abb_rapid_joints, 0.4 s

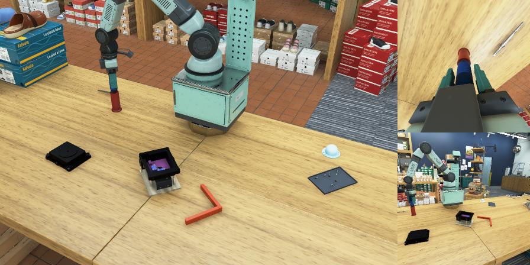R joints 70 38 -8 119 13 24 -44, 99 -436 142, 1 0 -100, -71 -71 0, 48. Camera 1320 670 973, -72 -40 -57, -48 88 0
MoveAbsJ [69.6,38.0,-8.3,118.6,13.3,24.2,-43.5], vmax, fine, tool0;
g_MoveTo 48.2;

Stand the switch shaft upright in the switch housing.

MoveAbsJ [68.0,33.1,-10.2,118.4,11.9,29.4,-42.1], vmax, fine, tool0;
